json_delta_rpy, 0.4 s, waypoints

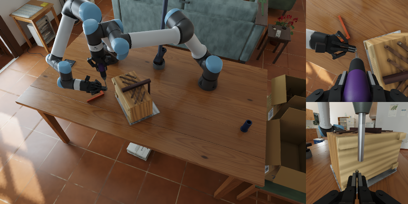R 466 -244 122, -26 96 -13, 96 27 0, 2. L 466 -214 322, 0 0 -100, -50 87 0, 35. Camera 1204 376 1169, -57 -20 -80, -34 94 0

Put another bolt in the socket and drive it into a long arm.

{"right": {"position": {"x": 3.2, "y": 4.4, "z": -0.6}, "rotation": {"roll": 0.7, "pitch": 0.1, "yaw": -0.5}, "grip": 0.00}, "left": {"position": {"x": 0.0, "y": 0.2, "z": 1.1}, "grip": 0.30}}
